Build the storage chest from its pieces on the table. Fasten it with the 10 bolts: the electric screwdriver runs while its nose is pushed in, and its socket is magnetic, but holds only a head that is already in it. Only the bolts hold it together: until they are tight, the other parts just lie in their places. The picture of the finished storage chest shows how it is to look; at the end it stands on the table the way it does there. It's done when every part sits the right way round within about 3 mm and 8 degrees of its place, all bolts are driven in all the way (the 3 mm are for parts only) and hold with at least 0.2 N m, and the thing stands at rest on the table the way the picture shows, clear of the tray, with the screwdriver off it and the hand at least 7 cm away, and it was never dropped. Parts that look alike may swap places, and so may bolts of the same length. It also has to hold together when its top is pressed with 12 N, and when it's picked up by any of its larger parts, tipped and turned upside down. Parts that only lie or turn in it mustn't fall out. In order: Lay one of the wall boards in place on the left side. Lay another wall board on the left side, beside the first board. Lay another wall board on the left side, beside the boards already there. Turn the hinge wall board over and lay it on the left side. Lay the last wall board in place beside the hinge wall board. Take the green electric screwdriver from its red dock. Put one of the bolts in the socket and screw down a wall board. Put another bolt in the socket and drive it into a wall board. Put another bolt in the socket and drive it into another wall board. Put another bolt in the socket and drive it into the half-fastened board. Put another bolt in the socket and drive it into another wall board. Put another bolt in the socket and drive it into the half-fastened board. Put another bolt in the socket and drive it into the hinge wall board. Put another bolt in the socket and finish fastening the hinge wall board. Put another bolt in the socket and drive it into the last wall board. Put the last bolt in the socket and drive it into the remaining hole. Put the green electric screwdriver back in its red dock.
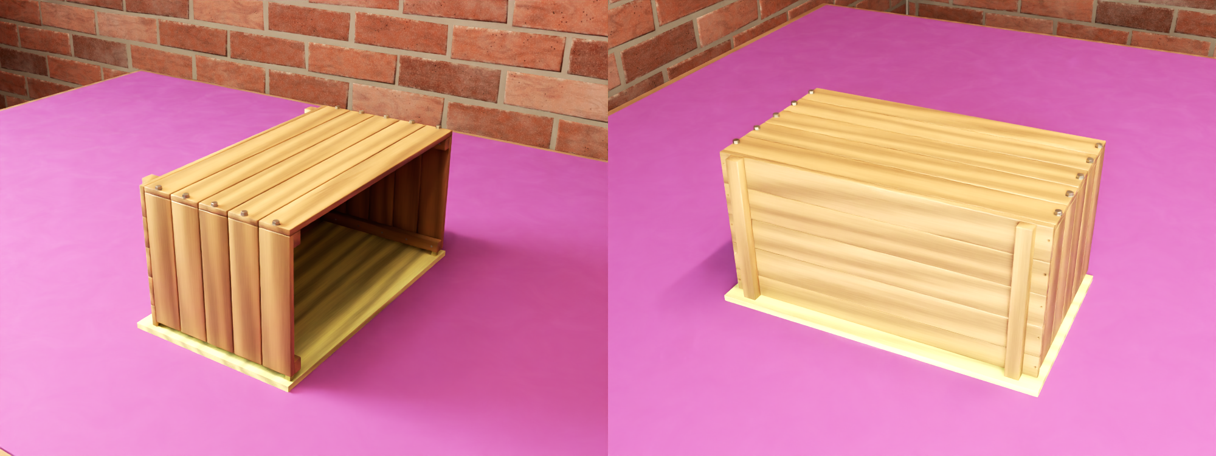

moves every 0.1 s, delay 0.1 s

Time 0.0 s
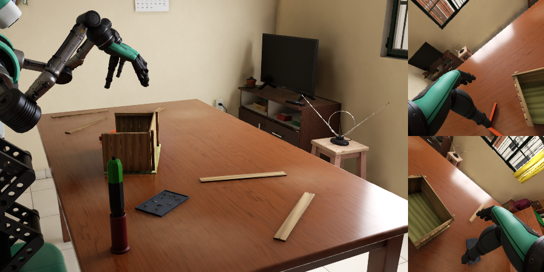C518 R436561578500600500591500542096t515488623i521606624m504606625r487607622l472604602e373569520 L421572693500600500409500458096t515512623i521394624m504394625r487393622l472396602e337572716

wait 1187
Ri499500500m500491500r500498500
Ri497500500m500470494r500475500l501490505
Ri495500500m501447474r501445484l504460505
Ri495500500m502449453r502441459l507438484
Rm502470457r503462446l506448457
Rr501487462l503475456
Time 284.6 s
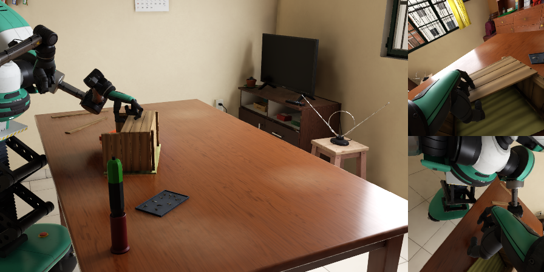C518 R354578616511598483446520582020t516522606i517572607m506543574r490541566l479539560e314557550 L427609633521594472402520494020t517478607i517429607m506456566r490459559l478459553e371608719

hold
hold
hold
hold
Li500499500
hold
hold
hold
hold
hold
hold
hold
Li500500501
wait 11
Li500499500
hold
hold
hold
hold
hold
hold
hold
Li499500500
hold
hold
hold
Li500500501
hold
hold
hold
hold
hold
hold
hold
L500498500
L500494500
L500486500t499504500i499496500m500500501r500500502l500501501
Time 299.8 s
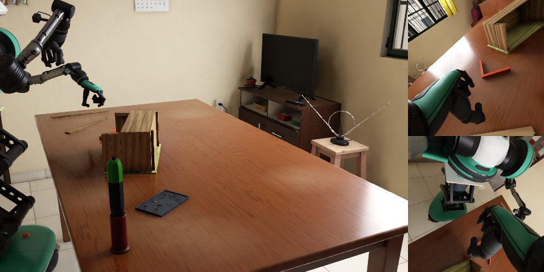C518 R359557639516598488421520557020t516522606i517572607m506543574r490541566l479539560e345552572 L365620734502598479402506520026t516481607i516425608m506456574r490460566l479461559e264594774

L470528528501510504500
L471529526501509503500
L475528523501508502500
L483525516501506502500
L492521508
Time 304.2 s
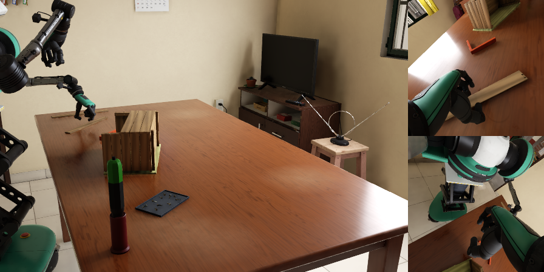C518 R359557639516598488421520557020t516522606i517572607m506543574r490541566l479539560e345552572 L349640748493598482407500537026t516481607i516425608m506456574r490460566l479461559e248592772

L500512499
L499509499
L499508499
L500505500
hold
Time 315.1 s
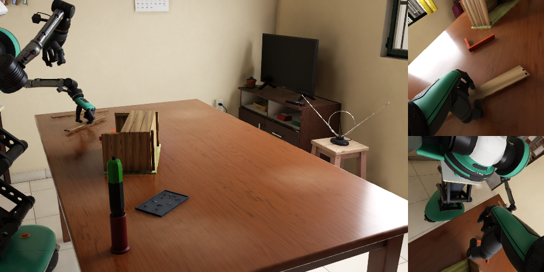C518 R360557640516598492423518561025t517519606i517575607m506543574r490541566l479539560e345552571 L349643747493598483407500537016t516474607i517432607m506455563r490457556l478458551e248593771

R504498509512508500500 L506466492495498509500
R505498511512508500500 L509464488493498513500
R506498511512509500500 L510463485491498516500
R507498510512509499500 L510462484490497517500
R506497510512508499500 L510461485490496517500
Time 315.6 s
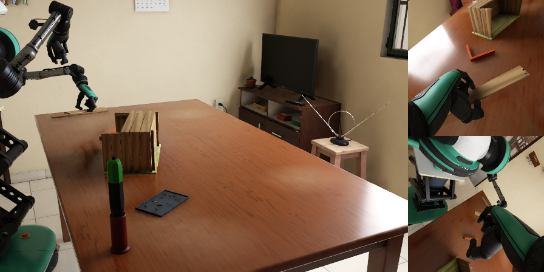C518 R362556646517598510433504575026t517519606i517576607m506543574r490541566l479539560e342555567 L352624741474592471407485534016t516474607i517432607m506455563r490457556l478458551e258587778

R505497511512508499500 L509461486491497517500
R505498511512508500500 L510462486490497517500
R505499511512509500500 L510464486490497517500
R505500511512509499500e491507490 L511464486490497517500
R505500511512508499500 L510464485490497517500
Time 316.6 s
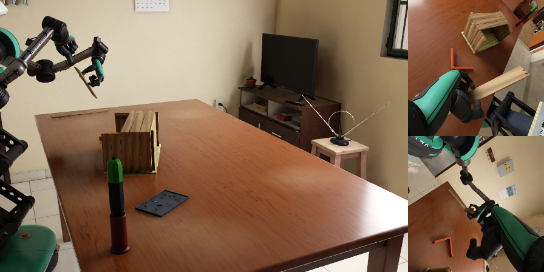C518 R368555659527586543458470586026t517519606i517576607m506543574r490541566l479539560e334565559 L361585724434547441426443537016t516474607i517432607m506455563r490457556l478458551e296582777

R503504509512508499500 L511474478490496517500
R503507508512509499500 L511478477490497517500
R503509507512509499500 L513482475490497517500
R503510506512508500500 L515485473491497517500
R502511504512508500500 L515488470491496517500
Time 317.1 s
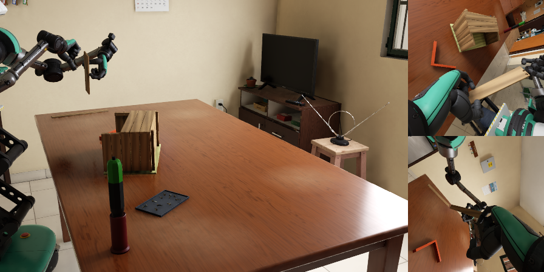C518 R370558664535575555471453583026t517519606i517576607m506543574r490541566l479539560e327570554 L367572712429514431444430545016t516474607i517432607m506455563r490457556l478458551e308580771

R501512503512508499500 L516492468490496517500
R501514502512509499500 L516496466490496517500
R501515502512509499500 L517499463490497517500
R501515502511508499500e482506491 L518502462490496517500
R504516505510507500500 L518504462491496517500
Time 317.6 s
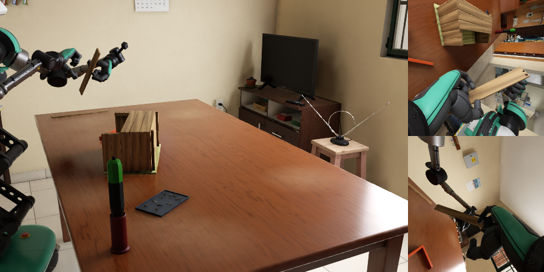C518 R372564666545562564482436575026t517519606i517576607m506543574r490541566l479539560e317576549 L376568694433480428464425555016t516474607i517432607m506455563r490457556l478458551e318584760

R509517508508506500500 L517504464491496517500
R513515511505504500500 L516503465490497517500
R514512513 L515505466490497517500
R512508512 L512507472492497515500
R508505508 L509508480494497512500
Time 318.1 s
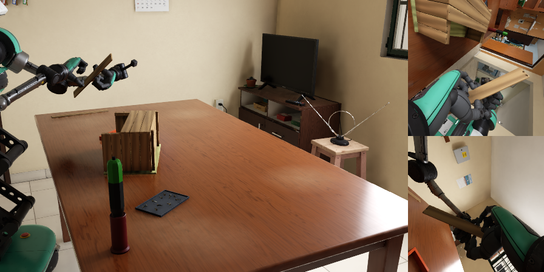C518 R377572671550556566488429569026t517519606i517576607m506543574r490541566l479539560e316582552 L385569676448450431483427566016t516474607i517432607m506455563r490457556l478458551e323589746

R503502504 L504505489497498507500
L501501496
hold
R500500500
Lt501491497
hold
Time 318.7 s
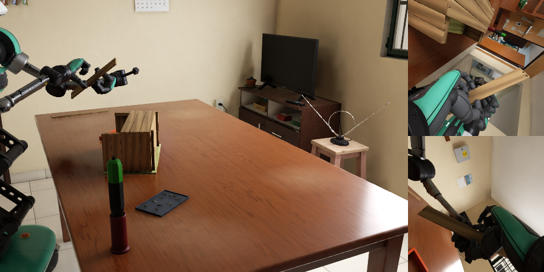C518 R379573673550556566488429569026t517519606i517576607m506543574r490541566l479539560e318583554 L387571672454443432488428569016t516474607i517432607m506455563r490457556l478458551e323592742

hold
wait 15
Lt502491496
hold
hold
hold
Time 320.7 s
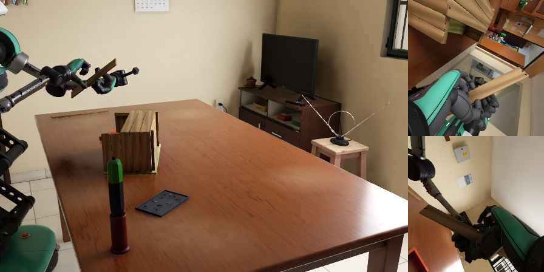C518 R379573673550556566488429569026t517519606i517576607m506543574r490541566l479539560e318583554 L387571672454443432488428568015t517474607i517432607m506455563r490457556l478458551e323592742

hold
Lt500491497
hold
hold
hold
hold
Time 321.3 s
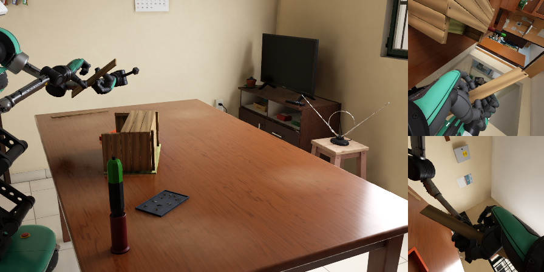C518 R379573673550556566488429569026t517519606i517576607m506543574r490541566l479539560e318583554 L387571672454443432488428568015t517474607i517432607m506455563r490457556l478458551e323592742

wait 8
Lt500491496
hold
hold
hold
hold
hold
hold
R503501502501500500500
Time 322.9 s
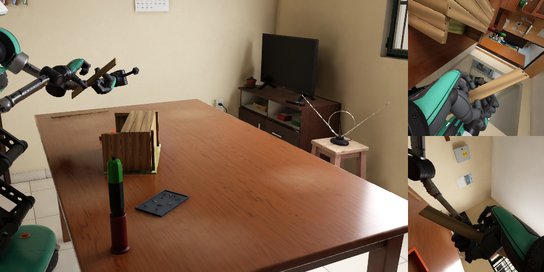C518 R379573673550556566488429569026t517519606i517576607m506543574r490541566l479539560e318583554 L387571672454443432488428568015t516474606i517432607m506455563r490457556l478458551e323592742

R507502504502500500500
R509504505503500500500
R509505505
R508505505501500500500
R506503505
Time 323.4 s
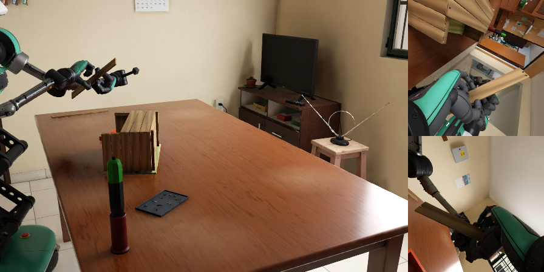C518 R383574675550554568488427567026t517519606i517576607m506543574r490541566l479539560e319587558 L387571672454443432488428568015t516474606i517432607m506455563r490457556l478458551e323592742

R504502505
R503502505
hold
hold
Rt500501500i500499500
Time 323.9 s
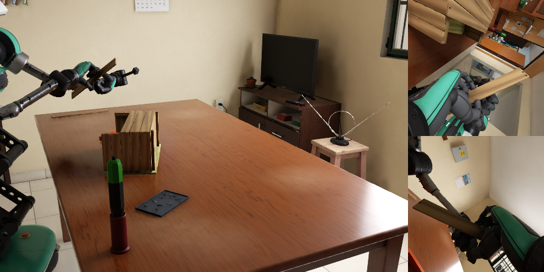C518 R385576677550554568488427567025t517519606i517575607m506543574r490541566l479539560e321589561 L387571672454443432488428568015t516474606i517432607m506455563r490457556l478458551e323592742

hold
R500500500t500504499i500496499m500500499r500500499l500500499
Rt500507498i500493498m500500497r500500497l500500497
Rt500510498i501491498
Ri501493498m500500497r500500497l501500497
Rt501508499i501494499m500500497r500500497l501501498
Rm500500497l500501498
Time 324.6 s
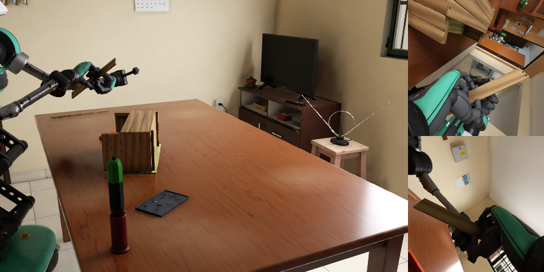C518 R385576677550554568488427567015t516525605i517568606m506543571r490541563l479539556e321589561 L387571672454443432488428568016t516474607i517432607m506455563r490457556l478458551e323592742

Rt501508498i501493498m500500497r500500497l500500498 L500500500
Rt501509497i501492498m500500497l500500498
Ri501491497m500500497r500501497l500500498
Rm500500497l500501498
Rr500501498
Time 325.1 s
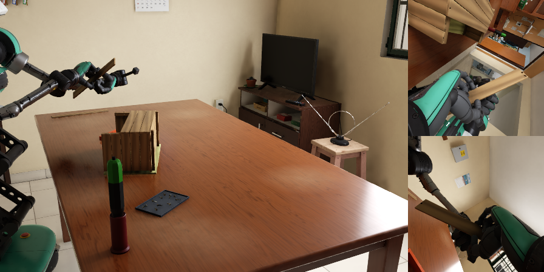C518 R385576677550554568488427567015t517526606i517568607m506543566r490541559l479540553e321589560 L387571672454443432488428568016t516474607i517432607m506455563r490457556l478458551e323592742

Rm500501498r499501498l500501499
hold
Rm500501499
Rm500501499r500501499l500501499
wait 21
Lt500492497i501507497
Lt500497499i500503499
Lt500501500i500499500
hold
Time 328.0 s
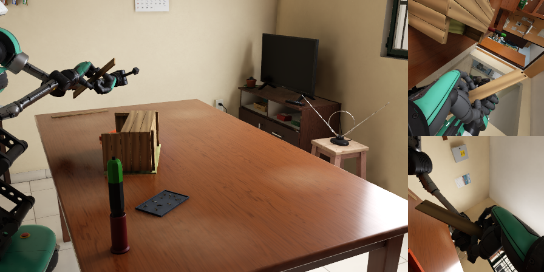C518 R385576677550554568488427567016t517526606i517568607m506545562r490543556l479542551e321589560 L387571672454443432488428568016t516474607i517432607m506455563r490457556l478458551e323592742

Lt500502500i500498500
Lt500503500i500497500
Lt499505500i499495500m500500501r500501501l500500501
Rt500509497 Lt499505500i499495500m500501505r500502503l500502504
Lt500504500m500501506r500503505l500501503
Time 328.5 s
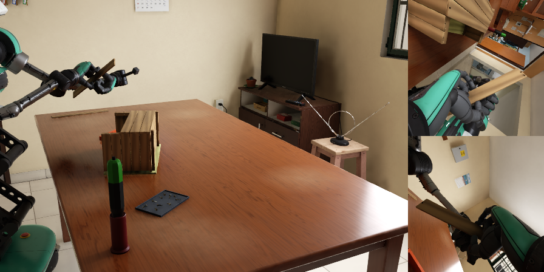C518 R385576677550554568488427567016t517526606i517568607m506545562r490543556l479542551e321589561 L387571672454443432488428568022t516479606i517428607m506455563r490457556l478458551e323592742

Lm500500506r500501506l500501504
Lm500500506r500501504
Lm500500505l501502504
Lm500501504r500500502
Lr500500502l501501503
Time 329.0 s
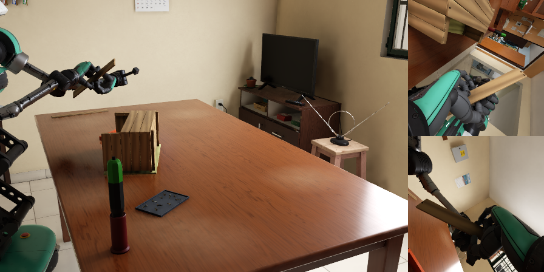C518 R385576677550554568488427567015t517526607i517568607m506545562r490543556l479542551e321589561 L387571672454443432488428568026t516482606i516425607m506456573r490460563l479461558e323592742

Lm500500501r500500502
Rt499509496 Lr500500502
hold
L504502505
L509506511
R497498497 L515510516
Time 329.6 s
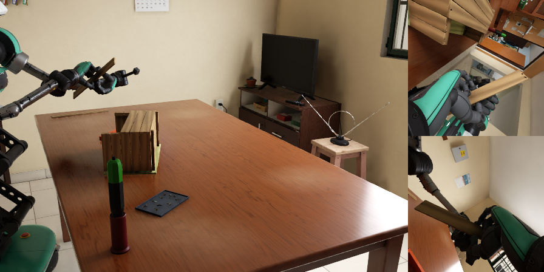C518 R385576677550554568488427567016t516526606i517568607m506545562r490543556l479542551e321589560 L388571673454443432488428568026t516482606i516425607m506456574r490460566l479461559e323592742

R494496494 L519513520500500499500
R498499488500500503500 L517511523504500496500
R505504483500500506500 L511507526509501492500
R514509480499502509500 L505501526512502488500
R519511481497504512500e501488492 L501496524513502486500
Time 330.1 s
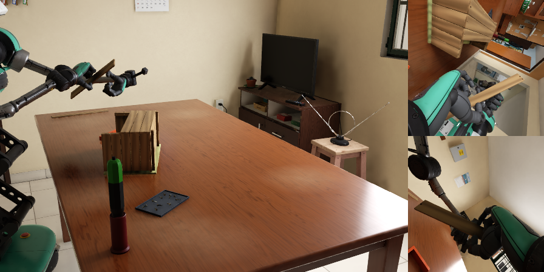C518 R385576671547556568492426567016t516526606i517568607m506545562r490543556l479542551e318588558 L395577685449452428483424563026t516482606i516425607m506456574r490460566l479461559e329584741

R520511482496506514500 L499493523514502486500
R518509483496508514500 L498491523514502486500
R515508483496508514500 L497491523514502486500
R514507483496508513500 L496492522514502486500
R513508484495509513500 L495493522514502486500
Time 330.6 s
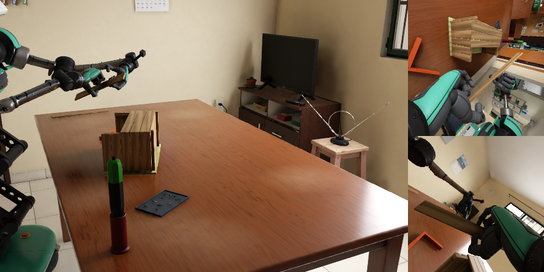C518 R394582662538571559518432571016t516526606i517568607m506545562r490543556l479542551e319581554 L394575696439485423465417544026t516482606i516425607m506456574r490460566l479461559e331575748

R513507485495509513500 L495493521514502486500
R513505485496509513500 L496492521514502486500
R514504485496509513500 L497492520514502486500
R514505485495509513500 L497492520514502486500
R513505485495509513500 L496492520514502487500
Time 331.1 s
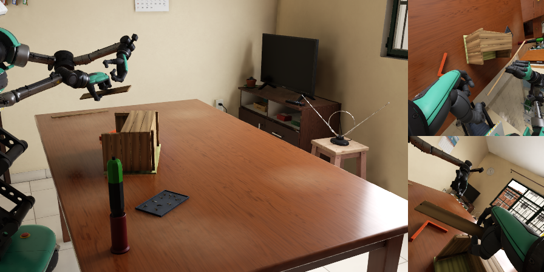C518 R401586653529583547544445571015t516526606i517568607m506545562r490543556l479542551e321575552 L392573707437520425445420525026t516482606i516425607m506456574r490460566l479461559e328568756

R513505486496510513500 L495492520514502487500
R513505487496510512500 L494492519514502486500
R514506488496510511500 L494492519514502486500
R514505488496511511500 L494493519514502486500
R514504488496512511500 L495493519513502486500
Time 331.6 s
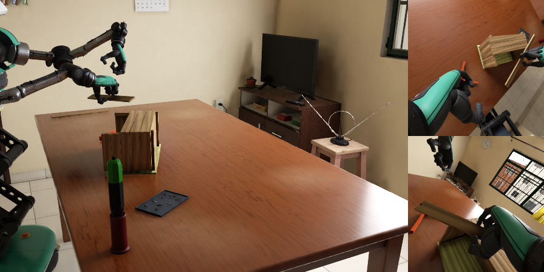C518 R407590646516591537566462564015t516526606i517568607m506545562r490543556l479542551e325573554 L390570718444553436427432508026t516482606i516425607m506456574r490460566l479461559e324563764

R514504488497513510500 L495493519513502486500e486491516
R513504488497514508500 L494494519514502487500
R511504489497514507500 L494494519514502487500
R509503490498515505500 L494495519514502487500
R508503492498516504500t501509497 L494496518514502486500
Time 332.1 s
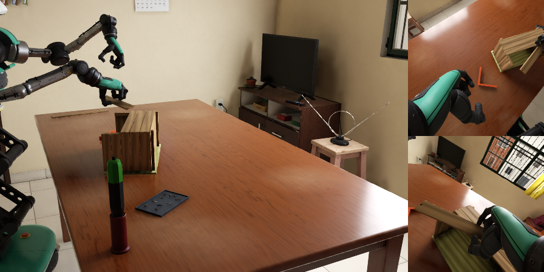C518 R414592640509595529585477547015t516526606i517568607m506545562r490543556l479542551e329571557 L388568729458579455413451496026t516482606i516425607m506456574r490460566l479461559e317560772

R507503493498516502500 L494496519514502486500
R505503493499516501500e502498500 L494495520513502486500
R504502493499516500500 L494495520513502486500
R504501493498516499500 L494495519514502487500
R504504495498516499500 L495494519514502487500
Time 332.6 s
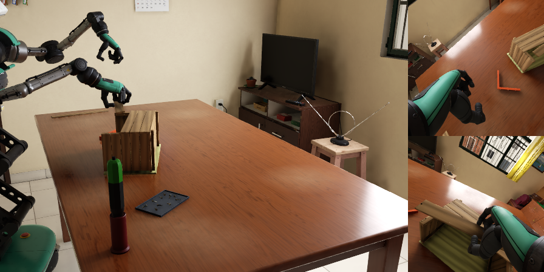C518 R417594636514596524596480521015t517526606i517568607m506545562r490543556l479542551e330571557 L386567740479595478403476490026t516482606i516425607m506456574r490460566l479461559e307558780

R503510496499515500500 L495494519514502487500
R501513498499510500500 L495495517512501488500
R500514499 L495495514510501490500
R500509499 L497497508506501494500
Rt500509497
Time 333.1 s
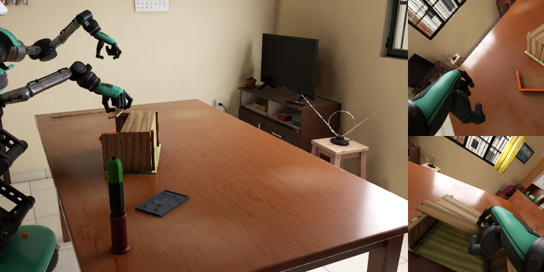C518 R419599634519596519598480504015t517526606i517568607m506545562r490543556l479542551e331573559 L384564749499600499401499490026t516482606i516425607m506456574r490460566l479461559e296556785

L500500500
R500500500 L500500500500500500500
hold
hold
hold
R500500500
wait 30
R500500500
R500505499502500500500
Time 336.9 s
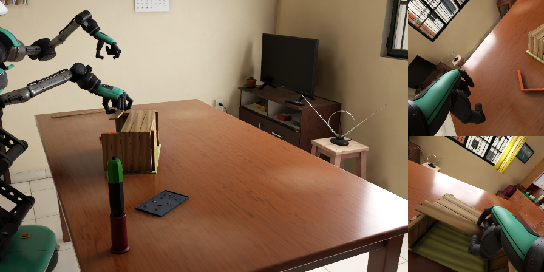C518 R419600634519596519598480505015t516526606i517568607m506545562r490543556l479542551e330574559 L384564750500600500400500490026t516482606i516425607m506456574r490460566l479461559e295556786

R501511499504499500500
R501515499506498500500
R500515500506498500500
R499513500
R499509499502500500500
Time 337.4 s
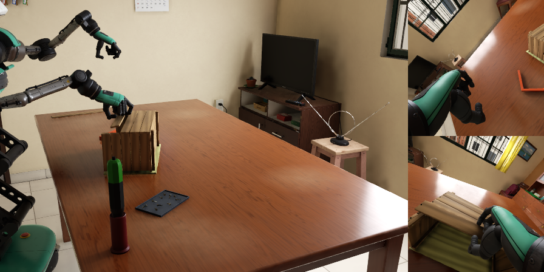C518 R419605634518595526598480505015t516526606i517568607m506545562r490543556l479542551e328576558 L384564750500600500400500490026t516482606i516425607m506456574r490460566l479461559e295556786

R499506499
R499505499
R499503499
hold
hold
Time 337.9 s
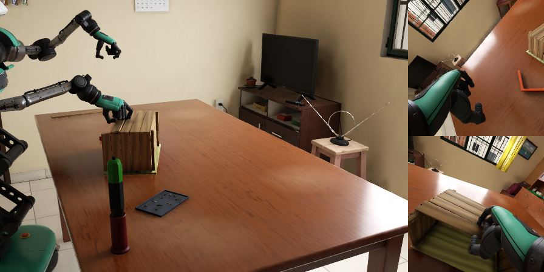C518 R419608634518594528598480505015t516526606i517568607m506545562r490543556l479542551e327577557 L384564750500600500400500490026t516482606i516425607m506456574r490460566l479461559e295556786

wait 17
Ri502491496
hold
hold
hold
hold
hold
hold
hold
hold
hold
hold
hold
hold
Rt501509497
hold
hold
hold
hold
hold
hold
hold
hold
hold
hold
hold
hold
hold
Rt501508498
Rt500505499i500494497
Rt500504499i500495498
Rt500502500i500497499
Ri500498499m500500502r500500501l500499501
Rt500501500m500499503r500499502l500499502
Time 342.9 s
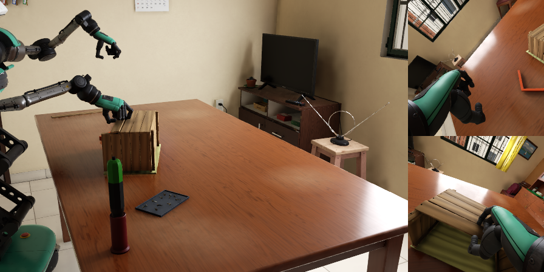C518 R419609634518594528598480505016t516526606i517568607m506545562r490543556l479542551e327577557 L384564750500600500400500490026t516482606i516425607m506456574r490460566l479461559e295556786

Ri500499500m500499503
Rm500499500l500500501
Rt500499500i500500501m500501498r500501498l500501499
Ri500501500
Rt500498500i500502500
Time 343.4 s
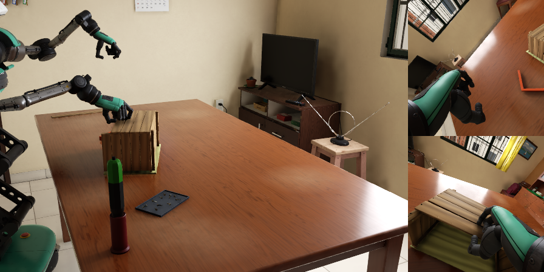C518 R419609633518594528598480505016t517526606i517569608m506544564r490542557l478541552e327577557 L384564750500600500400500490026t516482606i516425607m506456574r490460566l479461559e295556786

Rt500498500i500502499m500500499
Ri500502500
Rt500498500m500499501r500499502l501499501
Rt500499500m500499506r500499505l500498504
R501499500m500499507r500498506
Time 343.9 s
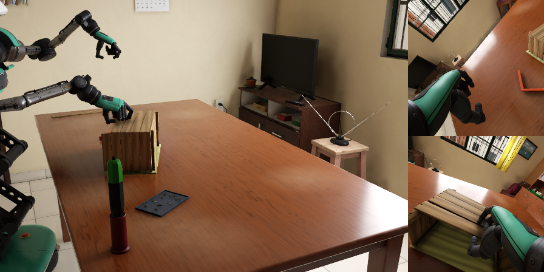C518 R419609633518594528598480505020t517523606i517571607m506544563r490542557l479541552e326577557 L384564750500600500400500490026t516482606i516425607m506456574r490460566l479461559e295556786

R502499500l500499503
R502498501
R502498501m500500501r500500501l501500502
R502499500m500500501r500500501
R502500499
